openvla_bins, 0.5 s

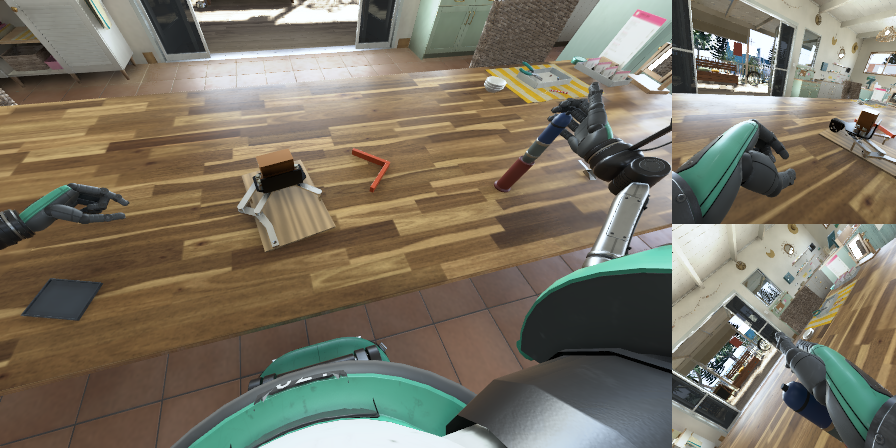R 512 -271 536, -71 -58 40, 70 -59 39, 0, tips 65 95 80, 23 81 105, 5 84 111, -13 78 105, -32 68 91. L -502 -35 520, 76 17 63, 4 95 -30, 7, tips 14 -31 124, 15 -63 125, 7 -44 74, -10 -40 66, -21 -39 59. Base. Head -14 49. Camera 506, 3 -55 -84

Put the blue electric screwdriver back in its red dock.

173 153 110 128 128 128 0 128 128 128 128 128 128 128 128 128 128 128 128 128 128 128 128 128 128 128 128 128 19 128 128 128 128 128 128 128 128 128 128 128 128 128 128 128 128 128 128 128 128
